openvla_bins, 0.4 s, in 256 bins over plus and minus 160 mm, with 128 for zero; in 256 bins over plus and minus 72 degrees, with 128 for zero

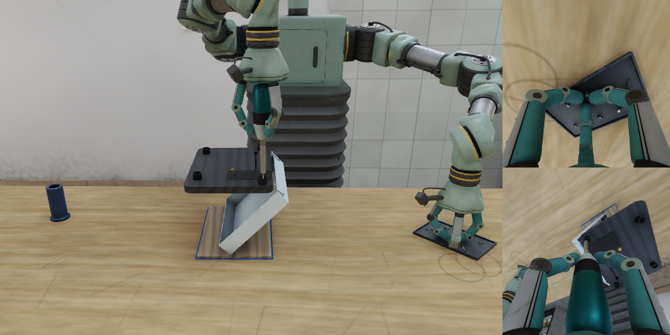R 24 -78 813, 2 93 37, -46 -32 83, 23, tips 0 -19 146, 18 11 146, -15 9 146. L 451 168 952, 0 93 36, -61 -29 74, 11, tips 0 13 132, 12 -7 132, -11 -7 132. Base. Camera 515, -1 -93 -37

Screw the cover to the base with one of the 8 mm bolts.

127 128 129 128 158 139 15 128 128 127 128 128 128 128 128 128 128 128 128 128 128 128 22 128 129 128 128 128 128 128 128 128 128 128 128
